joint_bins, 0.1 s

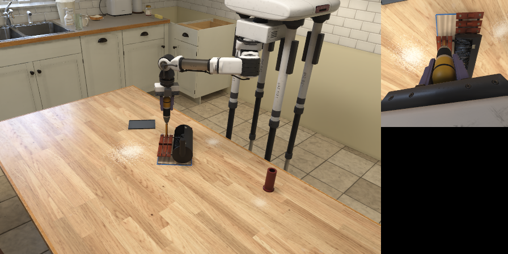R joints -44 102 92 108 79 84 58, 714 -82 204, 0 0 -100, -86 51 -1, 36. Torso joints 663. Base. Camera 1571 998 891, -60 -63 -50, -74 67 4

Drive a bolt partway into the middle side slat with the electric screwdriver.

128 128 128 128 128 128 128 0 128 128 128 128
